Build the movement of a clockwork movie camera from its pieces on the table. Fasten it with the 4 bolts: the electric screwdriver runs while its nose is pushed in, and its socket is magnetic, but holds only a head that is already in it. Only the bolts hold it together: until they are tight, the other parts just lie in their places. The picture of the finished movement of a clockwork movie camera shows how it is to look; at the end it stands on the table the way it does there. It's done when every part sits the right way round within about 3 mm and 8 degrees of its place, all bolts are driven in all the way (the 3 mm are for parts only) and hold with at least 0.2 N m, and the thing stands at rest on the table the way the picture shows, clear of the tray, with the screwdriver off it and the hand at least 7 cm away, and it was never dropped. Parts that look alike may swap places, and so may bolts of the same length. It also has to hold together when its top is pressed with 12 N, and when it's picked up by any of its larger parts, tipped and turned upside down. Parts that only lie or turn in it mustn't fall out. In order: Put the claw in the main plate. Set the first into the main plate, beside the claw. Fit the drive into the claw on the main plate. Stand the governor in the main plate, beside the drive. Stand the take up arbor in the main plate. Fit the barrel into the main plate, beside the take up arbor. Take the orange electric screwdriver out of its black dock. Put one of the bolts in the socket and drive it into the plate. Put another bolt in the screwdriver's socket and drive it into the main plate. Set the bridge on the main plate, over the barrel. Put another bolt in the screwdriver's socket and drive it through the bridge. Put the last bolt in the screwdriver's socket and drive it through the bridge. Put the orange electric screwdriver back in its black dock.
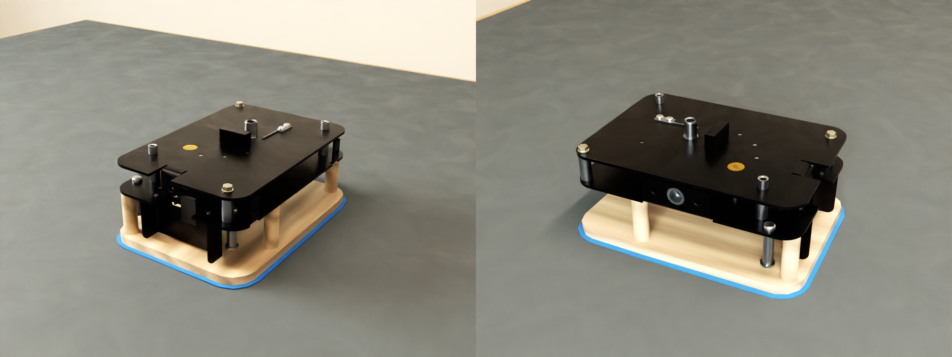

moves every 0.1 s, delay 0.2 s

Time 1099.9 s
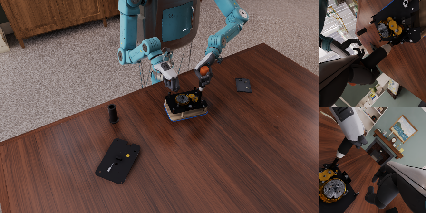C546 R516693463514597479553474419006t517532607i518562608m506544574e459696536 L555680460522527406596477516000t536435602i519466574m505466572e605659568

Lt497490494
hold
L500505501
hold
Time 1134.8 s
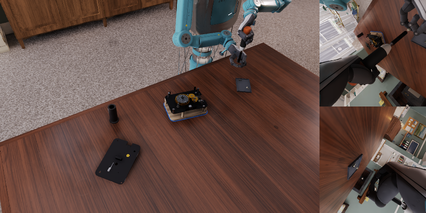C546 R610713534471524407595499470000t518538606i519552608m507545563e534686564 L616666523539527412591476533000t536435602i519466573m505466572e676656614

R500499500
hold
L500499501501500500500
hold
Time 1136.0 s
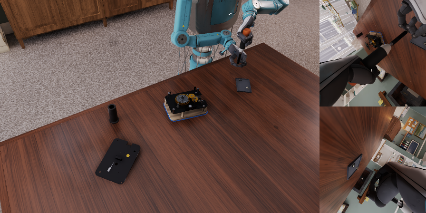C546 R610712534471524407595499470000t518538606i519552608m507545563e531691573 L616667523539527412591476533000t537435602i519466573m506466572e675658615

hold
Lm501491480
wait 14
Lt497492495
hold
hold
hold
hold
hold
hold
hold
hold
Lt496492496
hold
hold
hold
hold
hold
hold
Lt497491494
hold
Lm500491480
hold
hold
hold
hold
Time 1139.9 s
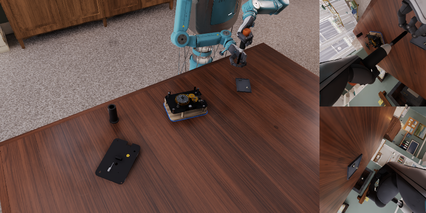C546 R610712534471524407595499470000t518538606i519552608m507545563e531691573 L616667523539527412591476533000t536435602i519466573m505466572e675658615

hold
R500499501500501499500
R500498501
R500497501499501499500 Lm501491480
R499498500499501499500
R499499500
R500498500
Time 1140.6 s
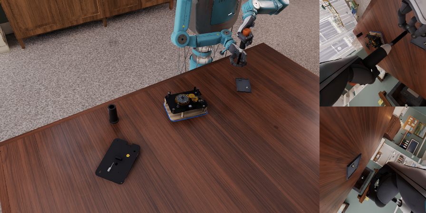C546 R610711535470524407595497469000t518538606i519552608m507545563e531691573 L616667523539527412591476533000t536435602i519466573m505466572e675658615

hold
R500498500 Lt498492494
hold
R500499500
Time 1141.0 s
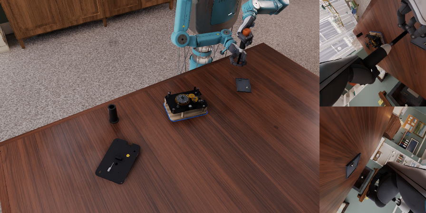C546 R610711535470524408595497469000t518538606i519552608m507545563e531691573 L616667523539527412591476533000t536435602i519466573m505466572e675658615

hold
hold
R499500501
R499500500 Lt497493496
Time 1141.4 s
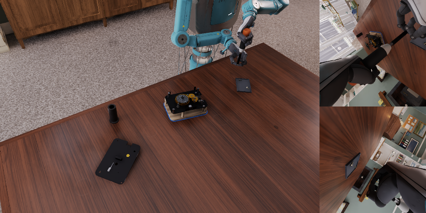C546 R610710535470524407595497469000t518538606i519552608m507545563e531691573 L616667523539527412591476533000t537434601i519466573m505466572e675658615

hold
hold
R501500500
hold
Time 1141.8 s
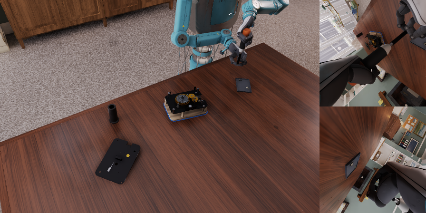C546 R610710535470524407595497469000t518538606i519552608m507545563e531691573 L616667523539527412591476533000t537434601i519466573m505466572e675658615

hold
hold
R500500501
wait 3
R500501500 Li503488482
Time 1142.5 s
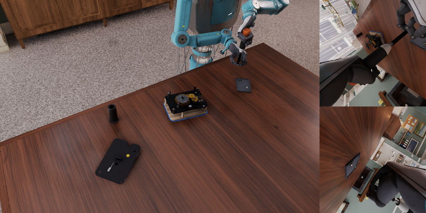C546 R610710535470524407595497469000t518538606i519552608m507545563e531691573 L616667523539527412591476533000t537434601i519466573m505466572e675658615

R500502500
hold
R499501500t500502500 Lm501491479
hold
hold
